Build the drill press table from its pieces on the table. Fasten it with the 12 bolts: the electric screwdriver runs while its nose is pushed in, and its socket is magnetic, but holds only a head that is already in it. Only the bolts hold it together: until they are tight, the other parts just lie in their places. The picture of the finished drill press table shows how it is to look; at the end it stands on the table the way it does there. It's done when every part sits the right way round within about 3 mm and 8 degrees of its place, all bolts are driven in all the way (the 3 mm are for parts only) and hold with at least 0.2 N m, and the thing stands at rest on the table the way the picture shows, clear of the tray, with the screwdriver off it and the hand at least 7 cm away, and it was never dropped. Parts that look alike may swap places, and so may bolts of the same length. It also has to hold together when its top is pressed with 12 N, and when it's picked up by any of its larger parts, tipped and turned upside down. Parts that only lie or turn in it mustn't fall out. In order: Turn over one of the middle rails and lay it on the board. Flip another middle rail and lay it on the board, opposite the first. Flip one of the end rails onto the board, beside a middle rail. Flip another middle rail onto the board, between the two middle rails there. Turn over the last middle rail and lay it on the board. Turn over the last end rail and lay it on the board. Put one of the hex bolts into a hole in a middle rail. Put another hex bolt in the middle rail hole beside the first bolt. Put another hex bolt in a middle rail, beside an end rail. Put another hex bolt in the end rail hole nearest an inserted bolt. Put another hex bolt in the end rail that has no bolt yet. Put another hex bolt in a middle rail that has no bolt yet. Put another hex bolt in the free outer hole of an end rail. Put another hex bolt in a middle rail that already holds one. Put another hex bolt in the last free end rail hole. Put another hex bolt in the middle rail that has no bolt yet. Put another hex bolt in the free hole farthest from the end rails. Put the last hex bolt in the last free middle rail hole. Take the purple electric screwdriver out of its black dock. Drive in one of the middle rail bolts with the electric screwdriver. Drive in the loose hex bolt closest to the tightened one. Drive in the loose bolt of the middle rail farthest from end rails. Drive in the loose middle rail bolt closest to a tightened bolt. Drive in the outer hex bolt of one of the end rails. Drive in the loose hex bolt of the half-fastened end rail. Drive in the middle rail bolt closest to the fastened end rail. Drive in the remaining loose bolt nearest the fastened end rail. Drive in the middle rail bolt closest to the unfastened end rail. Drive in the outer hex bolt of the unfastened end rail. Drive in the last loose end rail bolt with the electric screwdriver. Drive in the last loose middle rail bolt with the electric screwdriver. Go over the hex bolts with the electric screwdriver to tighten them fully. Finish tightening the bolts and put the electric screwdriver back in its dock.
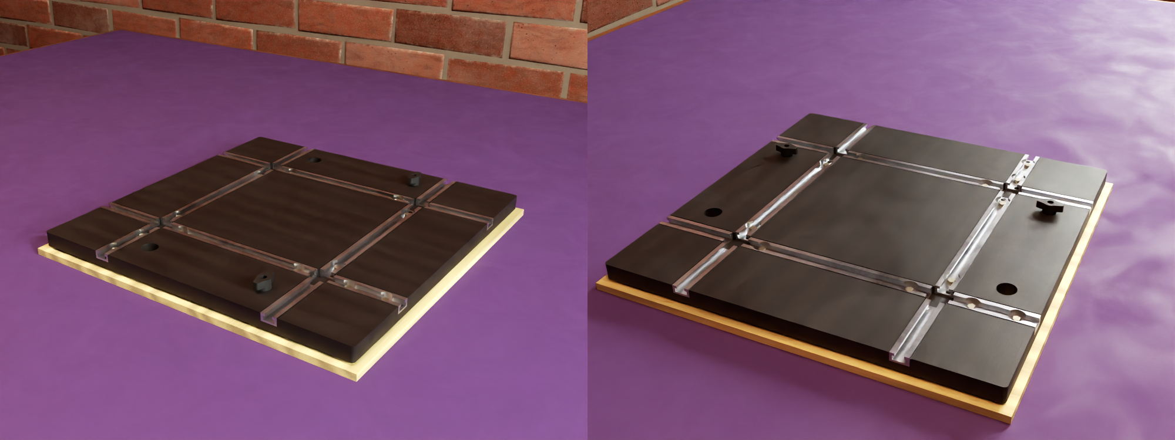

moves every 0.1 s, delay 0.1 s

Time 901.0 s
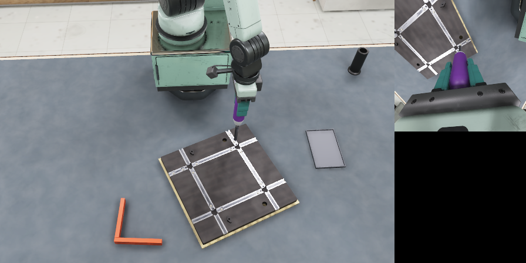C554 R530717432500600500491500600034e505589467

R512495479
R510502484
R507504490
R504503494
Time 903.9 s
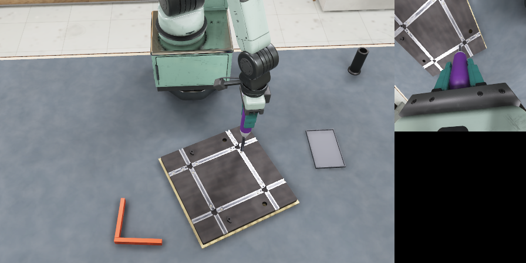C554 R534720423500600500491500600034e508593460

R500503500
R500502501
R500501500
R500501500
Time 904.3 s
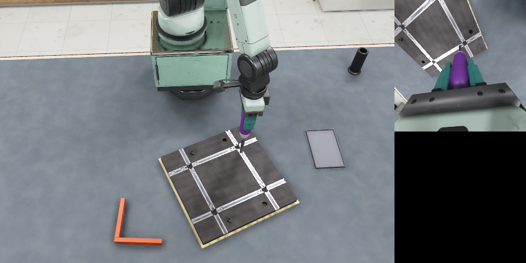C554 R534721423500600500491500600034e508594459

R500502500
R500503501
R500504501
R500504501
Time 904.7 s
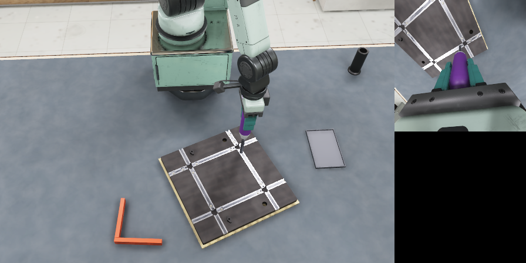C554 R534722423500600500491500600034e509594459

R500504500
R500504500
hold
hold
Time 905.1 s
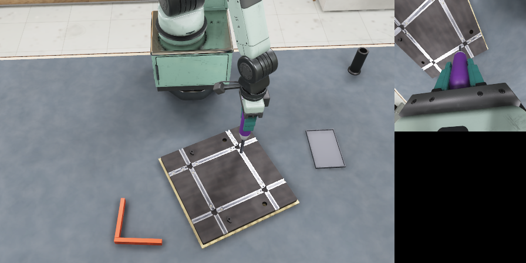C554 R534722423500600500491500600034e509594458

hold
hold
hold
hold
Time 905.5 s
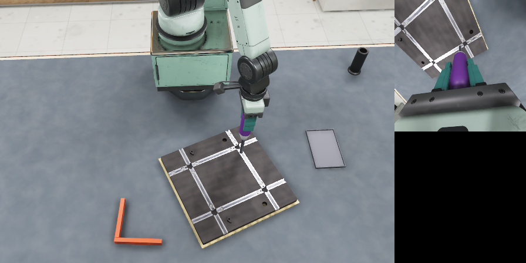C554 R534722423500600500491500600034e509594458

hold
hold
hold
hold
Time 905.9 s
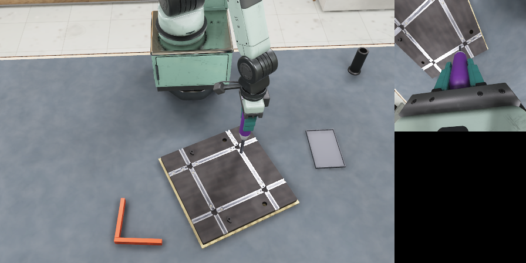C554 R534722423500600500491500600034e509594458

hold
R500503500
hold
R500503501
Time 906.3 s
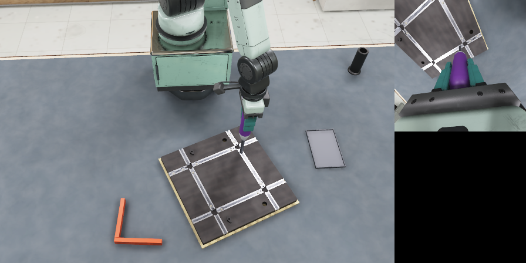C554 R534722423500600500491500600034e509595458

R500504501
hold
hold
R500503500
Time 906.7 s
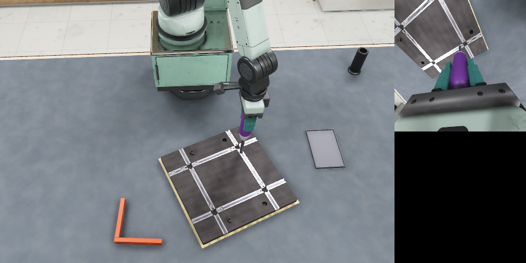C554 R534723423500600500491500600034e509595458

R500504500
hold
hold
R500504501
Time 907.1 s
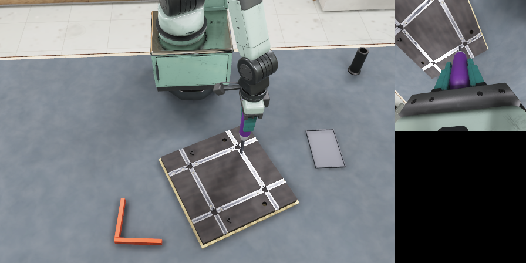C554 R534723423499600500491500600034e509595458

hold
R500504500
hold
hold
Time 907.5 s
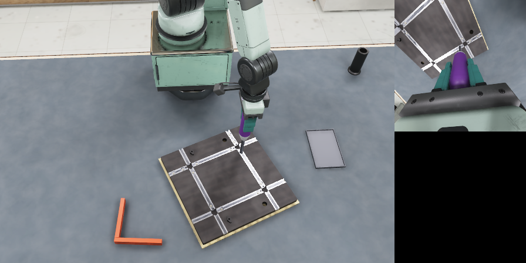C554 R534723423500600500490500600034e509595458

hold
hold
hold
hold
R500502501
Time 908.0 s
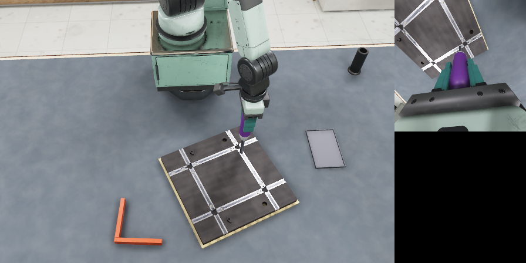C554 R534723423499600500491500600034e509595458

R500500501
R500500500
R500500500
R500501500
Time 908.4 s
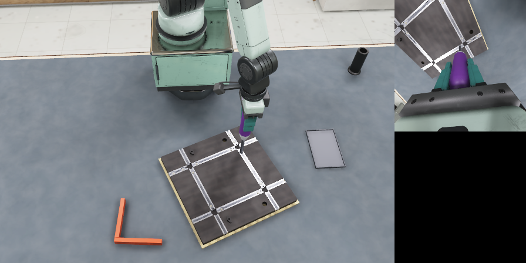C554 R534722423500600500491500600034e509594458

R500503500
R500505501
R500505501
hold
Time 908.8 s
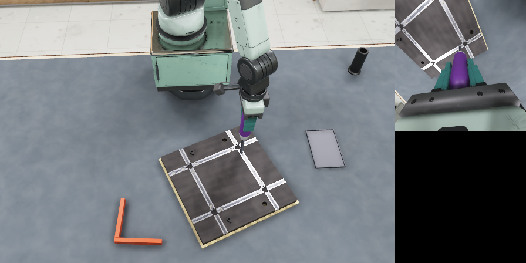C554 R534723423500600500490500600034e509595458

R500504500
hold
hold
R500504501
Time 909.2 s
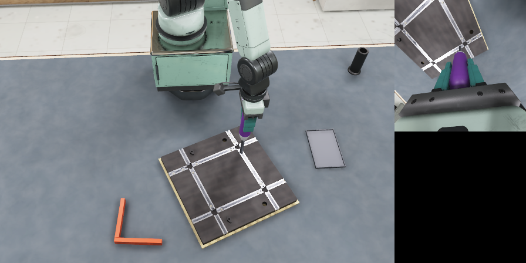C554 R534723423499600500491500600034e509595458

hold
hold
hold
hold
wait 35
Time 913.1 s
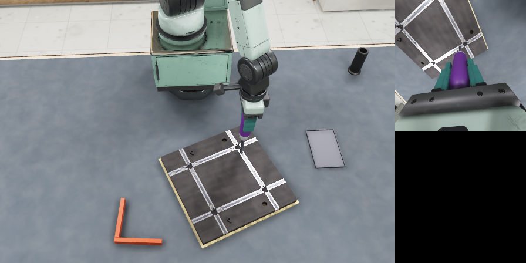C554 R534723423499600500491500600034e509595458

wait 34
R500502501
R500497500
R501490498
R503483494
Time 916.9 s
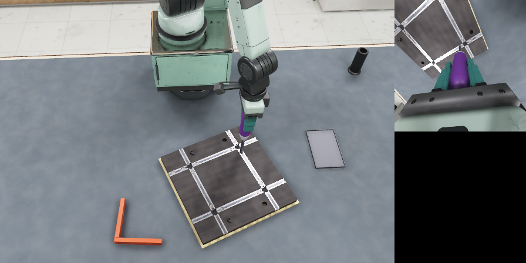C554 R534722423500600500491500600034e508594459

R508478484
R516483469e505505495
R522490460
R521495459
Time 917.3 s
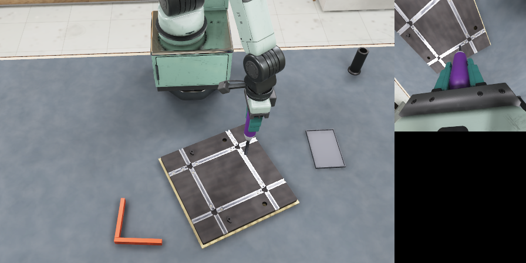C554 R539715413500600500491500600034e510596457

R518498462
R515502469
R512505478
R508504486
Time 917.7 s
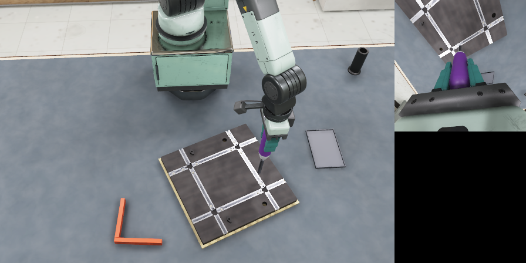C554 R547715398500600500491499600034e513603448

R505502492
hold
hold
R500499500
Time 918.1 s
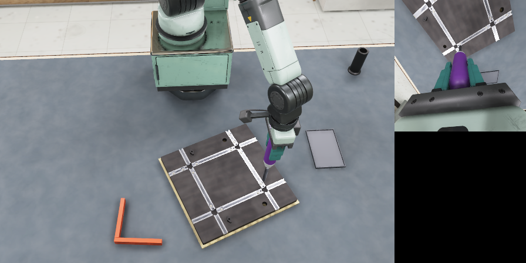C554 R549716395500600500491500600034e514605447

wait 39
R499501500
R497505500
R495508500
R497507500
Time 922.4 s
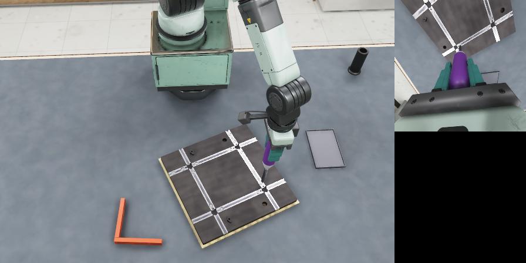C554 R547718395500600500491500600034e514605446

R499506500
R500505500
R500504500
R500502500
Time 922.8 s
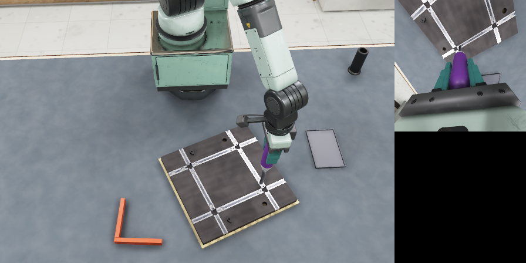C554 R547721395500600500491500600034e515607445

R500502500
R501503500
R501504500
R500505500
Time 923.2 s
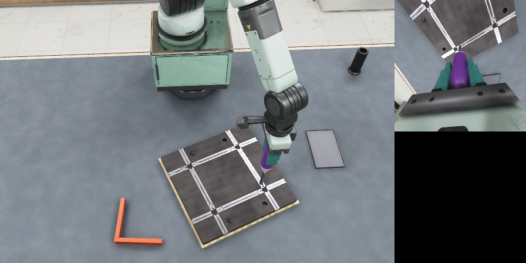C554 R547722395499600500491500600034e515607445

R500505500
R500506500
R501505501
R500504500
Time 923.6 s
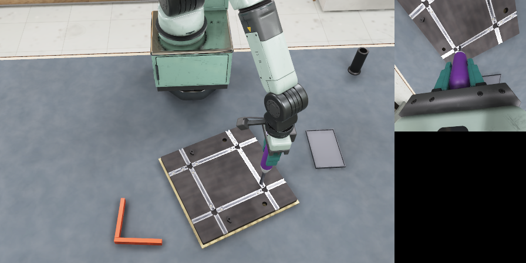C554 R547723395499600500490500600034e515608444

R500504500
hold
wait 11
R500502501
R500498500
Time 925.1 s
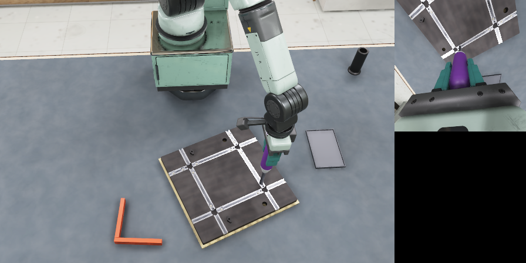C554 R547723395499600500491500600034e515608444

R500490499
R499481496
R498478490
R498485482
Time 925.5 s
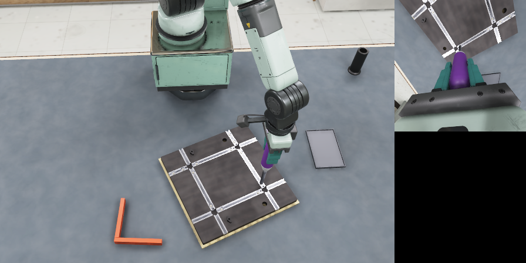C554 R547717394500600500491500600034e513605446

R498494482
R497500488
R498503494
hold
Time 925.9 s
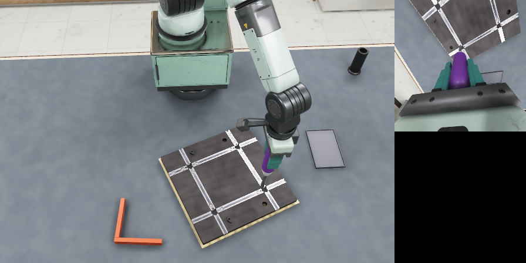C554 R546716388500600500491500600034e513608443

hold
hold
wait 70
R499500500
R497504500
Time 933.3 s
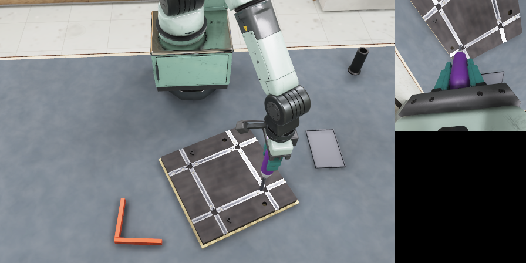C554 R546716387500600500491500600034e513608443

R495508499
R497507500
R499506501
R500505501
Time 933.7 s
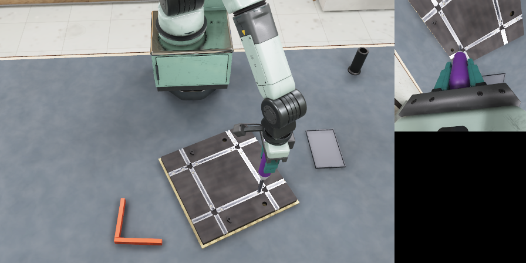C554 R545720387500600500491500600034e513609442

R500504501
R500503500
R500503500
R500503500
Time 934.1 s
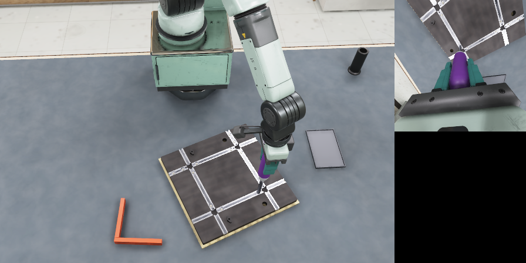C554 R545722387500600500491500600034e513610441

R501504500
R501505501
R500505501
R500505501
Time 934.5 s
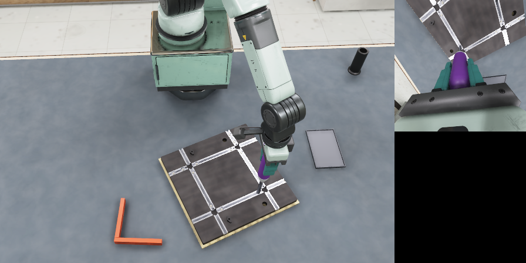C554 R545723388499600500491500600034e513610441

R500505500
hold
hold
hold
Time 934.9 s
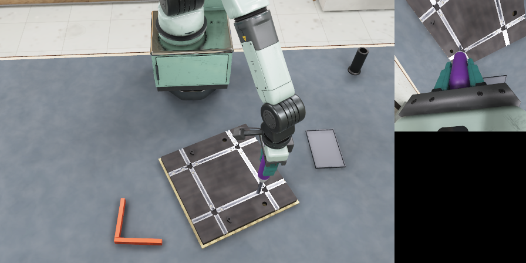C554 R545723387499600500491500600034e513611440

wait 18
R500500501
R499495500
R494488497
R488480493
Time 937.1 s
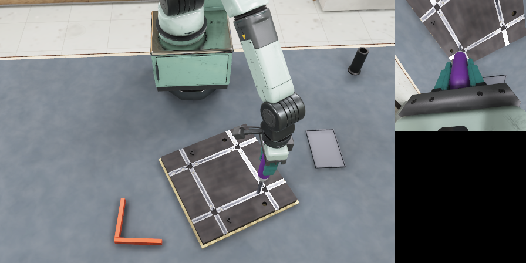C554 R544721387500600500491500600033e512609441

R474482486
R463491481
R458497479
R462499483
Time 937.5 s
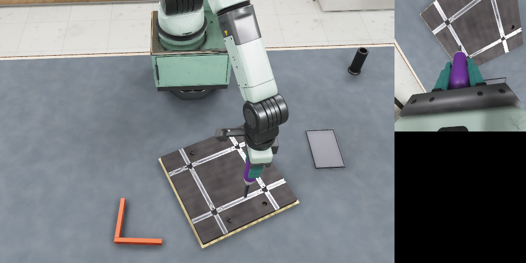C554 R530716380500600500491500600034e504608439

R468502486
R474505489
R483505493
R491503495
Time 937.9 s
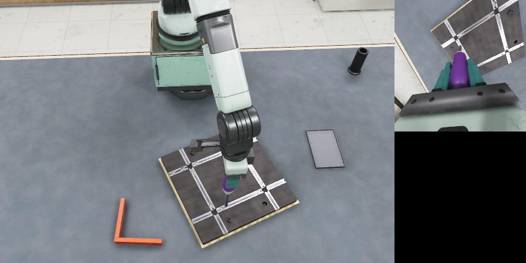C554 R518718375500600500491500600034e498610436

R496503497
R498504500
R499504501
R500504500
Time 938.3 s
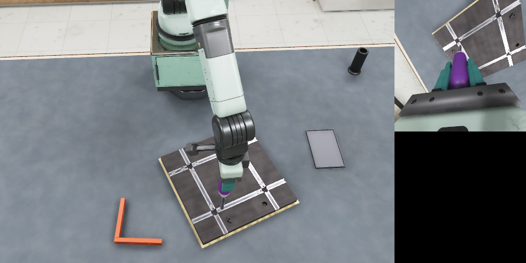C554 R517720374500600500491500600034e497611435

R500504500
R500503500
R500503500
R500503500
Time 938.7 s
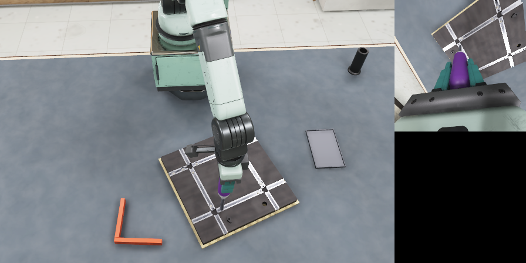C554 R517722374500600500491500600034e497612435

R500504500
R500505500
R500505500
R500506501
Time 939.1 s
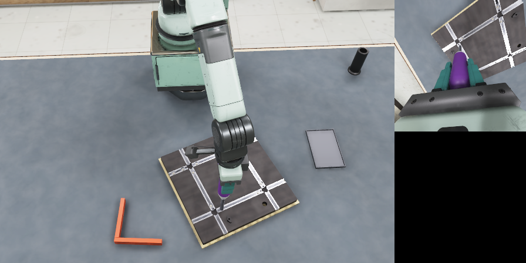C554 R517723374500600500491500600034e497612434

hold
hold
hold
hold
hold
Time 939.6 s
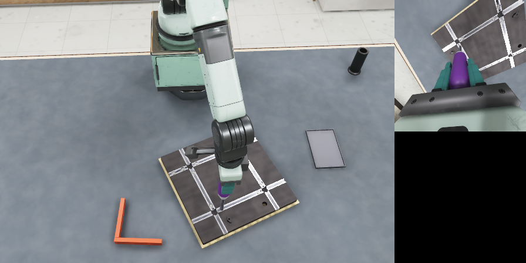C554 R517723374500600500491500600034e498612434

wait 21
R500502500
R500497500
R498491501e502495505
R495484502
R489483504
